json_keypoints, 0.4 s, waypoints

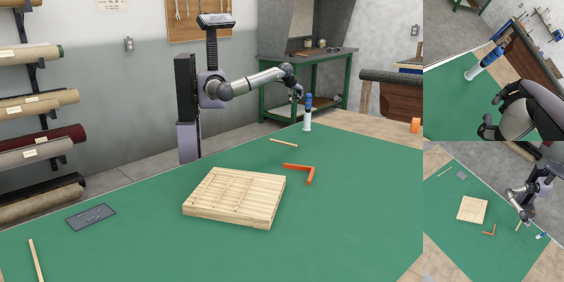R 479 -262 211, 0 0 -100, 72 70 0, 10, tips 14 24 91, 14 56 92, 5 37 62, -9 34 56. Base. Camera 244 -1898 654, -11 92 -37, 99 10 -4
{"arm": {"points": [478.6, -262.9, 330.9, 468.0, -272.8, 210.9, 489.5, -252.0, 211.0], "thumb": [14.4, 23.6, 90.6], "index": [14.5, 55.6, 91.5], "middle": [5.1, 36.6, 62.0], "ring": [-8.6, 33.8, 55.7]}, "base": [0.0, 0.0, 0.000]}

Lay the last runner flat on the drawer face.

{"arm": {"points": [487.6, -398.6, 211.2, 483.3, -412.3, 91.1, 493.4, -384.2, 91.2], "thumb": [14.1, 23.3, 89.9], "index": [14.8, 55.0, 91.6], "middle": [5.1, 36.6, 62.1], "ring": [-8.6, 33.8, 55.8]}, "base": [-0.5, -0.5, -0.001]}
